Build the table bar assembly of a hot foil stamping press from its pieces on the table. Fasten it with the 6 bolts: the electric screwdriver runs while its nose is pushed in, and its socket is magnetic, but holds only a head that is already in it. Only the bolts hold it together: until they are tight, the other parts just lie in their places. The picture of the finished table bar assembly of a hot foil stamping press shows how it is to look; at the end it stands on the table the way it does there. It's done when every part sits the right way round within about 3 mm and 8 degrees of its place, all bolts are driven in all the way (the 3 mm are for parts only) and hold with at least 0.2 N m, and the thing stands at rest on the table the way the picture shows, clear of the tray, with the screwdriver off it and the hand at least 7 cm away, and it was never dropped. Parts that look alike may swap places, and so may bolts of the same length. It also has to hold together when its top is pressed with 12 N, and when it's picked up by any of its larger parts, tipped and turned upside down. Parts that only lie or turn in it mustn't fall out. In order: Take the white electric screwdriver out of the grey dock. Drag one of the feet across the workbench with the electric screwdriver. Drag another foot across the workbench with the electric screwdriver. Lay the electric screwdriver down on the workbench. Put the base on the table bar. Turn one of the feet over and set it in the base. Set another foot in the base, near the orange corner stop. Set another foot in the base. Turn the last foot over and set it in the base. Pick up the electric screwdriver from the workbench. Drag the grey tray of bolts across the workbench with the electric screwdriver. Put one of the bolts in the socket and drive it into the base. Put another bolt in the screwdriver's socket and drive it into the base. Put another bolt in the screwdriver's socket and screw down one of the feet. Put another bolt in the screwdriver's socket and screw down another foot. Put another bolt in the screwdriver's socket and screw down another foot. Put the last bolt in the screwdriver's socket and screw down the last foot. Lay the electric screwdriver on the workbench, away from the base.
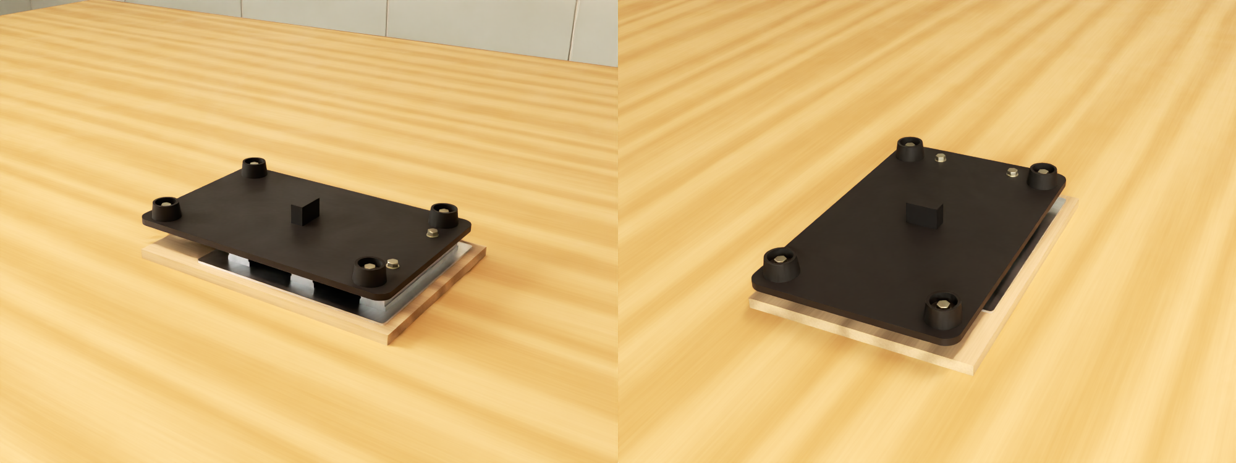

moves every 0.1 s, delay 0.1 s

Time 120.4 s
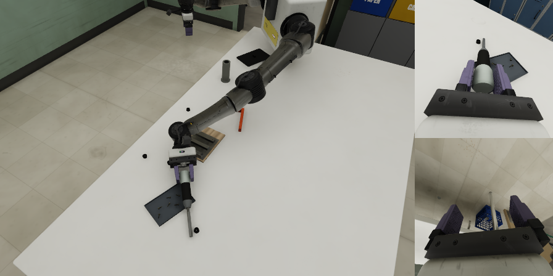C548 R477693638500600500484500599094e515679703 L487699385518524405402500482038e546663468

L516499501499491500500
L510499501499494500500
L504499500
hold
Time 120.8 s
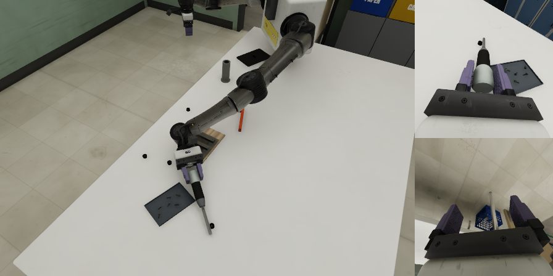C548 R477693638500600500484500599094e515679703 L493699385529524407404500470038e546663467

hold
hold
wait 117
L497497501
L494495503501499500500
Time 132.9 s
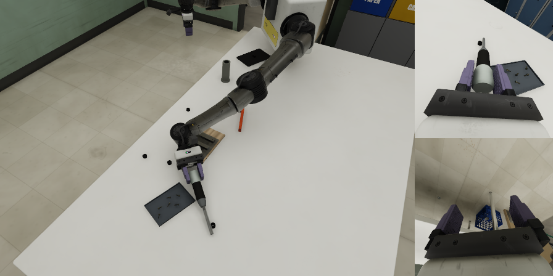C548 R477693638500600500484500599094e515679703 L493699385529524407404500470038e546663468

L492494506502499501500
L493494507502499501500
L503495505501497501500
L514496504500494500500
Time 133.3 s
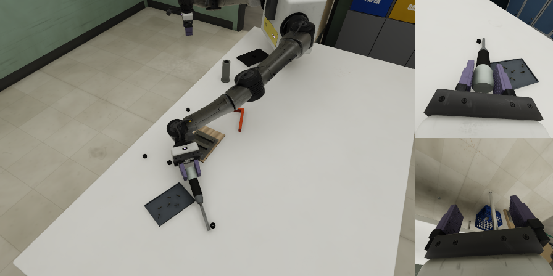C548 R476693638499600500484500599094e515679703 L491697388531528409405499468038e545662468

L521498504500491500500
L522499505500489500500
L522499508500491500500
L521499510499494500500
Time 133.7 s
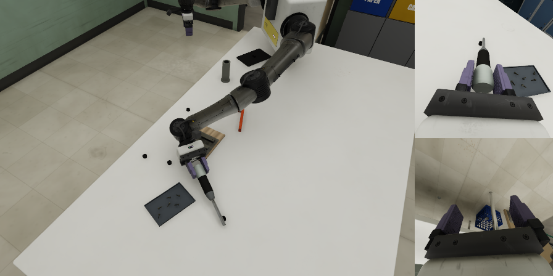C548 R476693638500600500484500599094e515679703 L500696390543528414410500456038e551660463

L522499510
L523499509500498500500e526489483
L522499509
L520500510
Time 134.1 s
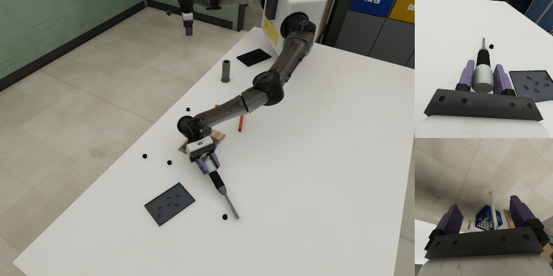C548 R477693638500600500484500599094e515678703 L510696395545529415412499453038e562655456

L516501509499499499500
L513499507
L507499504
hold
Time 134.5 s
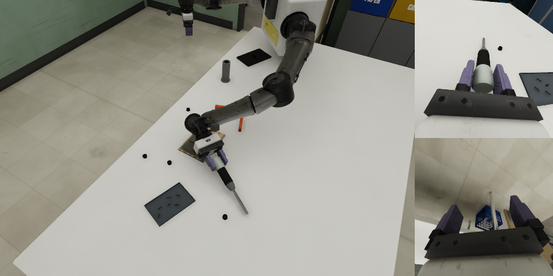C548 R477693638500600500484500599094e515678703 L515696398546528416412500452038e568655452

hold
L499499499500500500500
L500499500
hold
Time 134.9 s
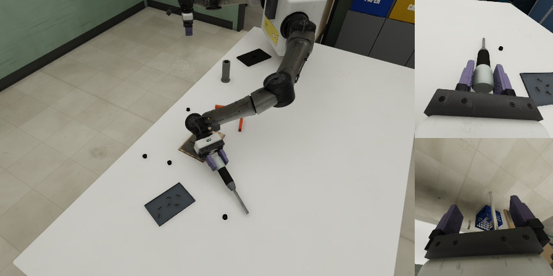C548 R477693638500600500484500599094e515678703 L515696398546528416412500452038e568654452

hold
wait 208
L499497499
L499493498
L499485498
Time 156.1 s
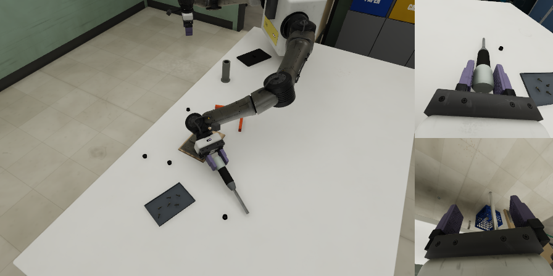C548 R477693638500600500484500599094e515678703 L515695398546528416412500452038e569654452

L500475498500502500500
L497470505500507499500
L492470515501514499500
L487478528502518499500
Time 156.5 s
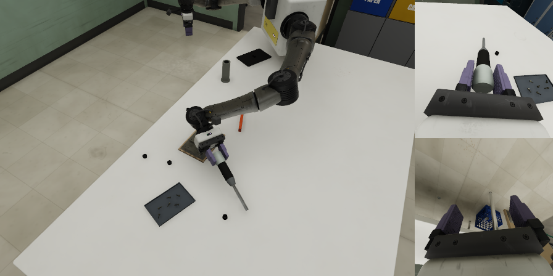C548 R476693638500600500484500599094e515678703 L514685399540529413409500459038e575649450

L485488538502518499500
L483495544502517498500
L481499546502518498500
L479500546502518498500e498495501
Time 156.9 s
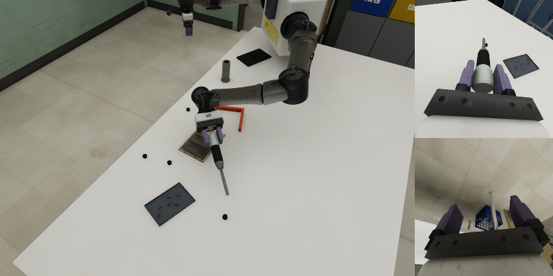C548 R477693638500600500484500599094e515678703 L507680416516532407401503485038e579647448

L478499546502518498500
L477499547502518498500
L478501548501518498500
L479501549501518498500
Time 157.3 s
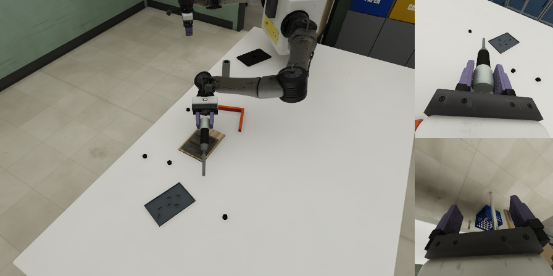C548 R477694638500600500484500599094e515678703 L499680436491535407401506512038e576646449

L481500550501517498500e486496505
Re499503499 L481499548501517498500
L480500546501518498500e485496506
Re498504499 L481500545501518497500
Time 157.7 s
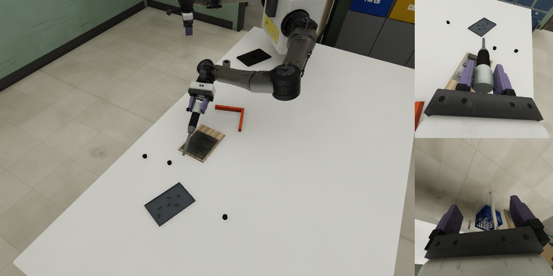C548 R477694638500600500484500599094e515678703 L490681460465538414409509541038e569646452

L482495545501518498500e484492507
Re499503500 L483497547501518497500
L482493548500518498500e481492510
L483497545500516498500
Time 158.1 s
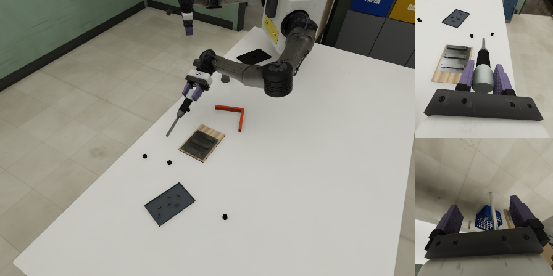C548 R476694638500600500484500599094e515679703 L483680478448541425422511561038e562644455

L485492538500514499500
L489498529500511498500
L493499520499507499500
L496500511499504500500
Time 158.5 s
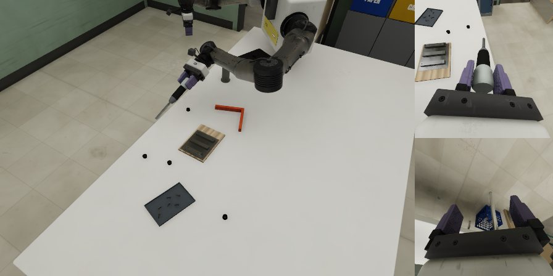C548 R476693638499600500484500599094e515679703 L478678493436543436435513575038e556642459

hold
L500499500500500501500
hold
hold
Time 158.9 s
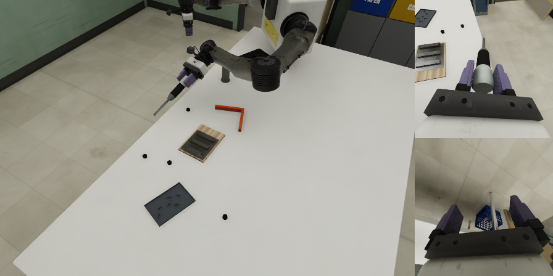C548 R477693638500600500484500599094e515679703 L477678495434543438437513576038e556643459

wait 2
B501500502
B501500505
B501499510
B502498515
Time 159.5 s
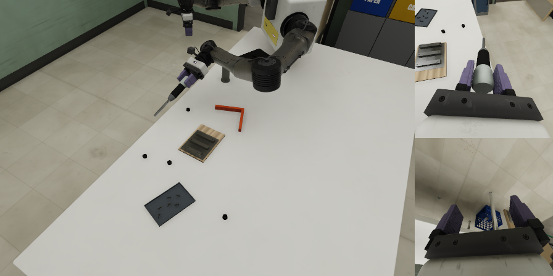C548 R476693637500600500483500599094e513679702 L478678493435543437436513575038e557643459

B503497521
L499499500 B504496525
B505496530
B506495535
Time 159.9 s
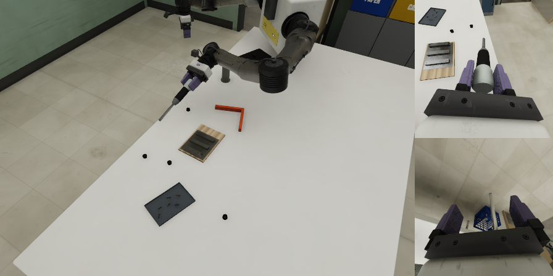C548 R472693629500600500477500597094e503679696 L484678486439543433431513571038e565643456

B506493539
B507492543
B508491548
B508490552
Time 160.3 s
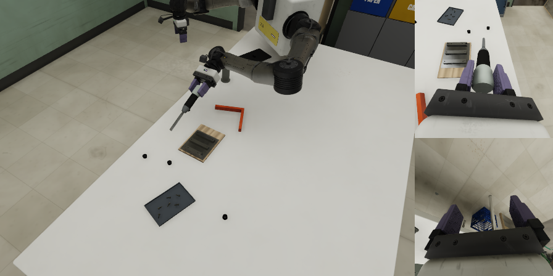C548 R466693615500600500465500594094e488679684 L495679475448543426423513562038e580643455

B509488556
B510486560
B510483563
B510481566
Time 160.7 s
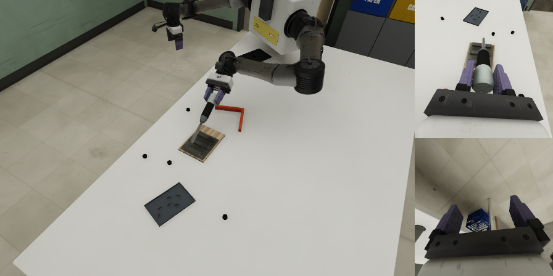C548 R459693592500600500448500585094e469679667 L515678460463543417412513546038e600643457

B511479570
B511477573
B510475576
B508473578
